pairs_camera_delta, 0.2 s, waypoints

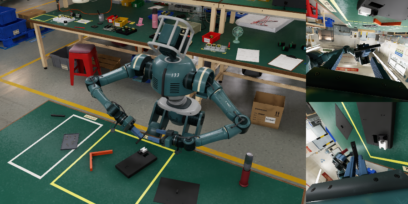R -69 188 1682, 73 68 -5, -32 41 86, 10. L 8 179 1675, -87 -18 46, -50 34 -80, 81. Base. Camera 1202, -1 -85 -53

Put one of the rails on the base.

R: position x=-14 y=+16 z=-13 rotation rx=+13.1 ry=+6.1 rz=+6.1 grip=-9 | L: position x=+19 y=-8 z=-10 rotation rx=-14.6 ry=+2.1 rz=+0.7 grip=-21 | base forward=+0 left=+0 turn_left=+0.0
